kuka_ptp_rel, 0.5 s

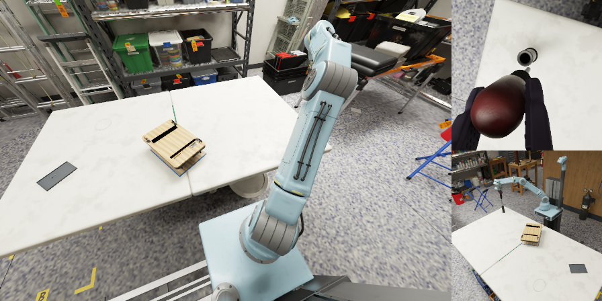R joints 47 44 17 50 -78 121 -105, 469 -456 345, -38 -24 -89, -48 88 -4, 34. Torso joints 477. Base. Camera 11 159 698, 59 -21 -78, -34 -94 0

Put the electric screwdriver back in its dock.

PTP_REL {A1 1.12, A2 1.34, A3 -0.44, A4 -0.07, A5 -0.19, A6 -2.06, A7 -4.46}
GRIP(25.8)
